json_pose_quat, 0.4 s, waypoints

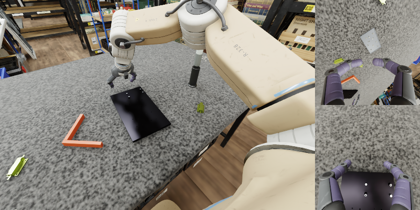R 645 -249 55, 51 -7 -86, -13 -99 0, 81, tips 0 -49 146, 0 49 147. L 390 367 212, 34 0 -94, 81 50 30, 22, tips 0 19 130, 0 -19 131. Base. Head -38 43. Camera 115 -50 412, 57 -45 -68, -62 -79 0
{"right": {"position": [0.645, -0.249, 0.055], "rotation": [0.018, 0.961, -0.065, 0.267], "gripper": 0.081, "thumb": [0.000, -0.049, 0.146], "index": [0.000, 0.049, 0.147]}, "left": {"position": [0.390, 0.367, 0.212], "rotation": [0.151, 0.493, 0.853, 0.088], "gripper": 0.022, "thumb": [0.000, 0.019, 0.130], "index": [0.000, -0.019, 0.131]}, "base": [0.000, 0.000, 0.000], "head": [-0.663, 0.750]}

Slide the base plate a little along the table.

{"right": {"position": [0.643, -0.250, 0.049], "rotation": [0.018, 0.961, -0.065, 0.268], "index": [0.000, 0.048, 0.146]}, "head": [-0.661, 0.750]}
